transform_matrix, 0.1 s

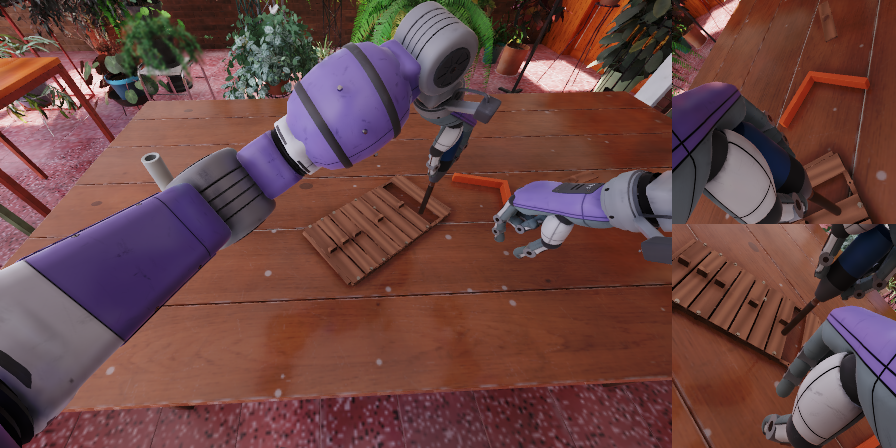R 483 -197 133, 0 0 -100, 71 71 0, 9, tips 15 30 124, 15 64 125, 7 44 74, -10 40 66. L 603 -79 173, -2 3 -100, -82 57 3, 27, tips 16 -27 124, 21 -69 125, 4 -69 124, -12 -66 122. Base. Head 13 50. Camera 182 17 472, 63 14 -77, 22 -97 0
right matrix: -0.706 0.708 0.005 0.483 0.708 0.706 0.002 -0.197 -0.002 0.005 -1.000 0.133; gripper: 0.009; thumb: 0.015 0.030 0.124; index: 0.015 0.064 0.125; middle: 0.007 0.044 0.074; ring: -0.010 0.040 0.066
left matrix: -0.573 -0.819 -0.021 0.603 -0.819 0.572 0.029 -0.079 -0.012 0.034 -0.999 0.173; gripper: 0.027; thumb: 0.016 -0.027 0.124; index: 0.021 -0.069 0.125; middle: 0.004 -0.069 0.124; ring: -0.012 -0.066 0.122
base: 0.000 0.000 0.000
head: 0.225 0.874

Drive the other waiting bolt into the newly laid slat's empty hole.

right matrix: -0.706 0.708 0.005 0.483 0.708 0.706 0.001 -0.197 -0.003 0.005 -1.000 0.133; index: 0.015 0.063 0.125; ring: -0.010 0.041 0.066
left matrix: -0.573 -0.819 -0.028 0.614 -0.820 0.573 0.021 -0.039 -0.001 0.035 -0.999 0.169; gripper: 0.012; thumb: 0.018 -0.055 0.113; index: 0.019 -0.052 0.120; middle: 0.005 -0.060 0.120
head: 0.223 0.874
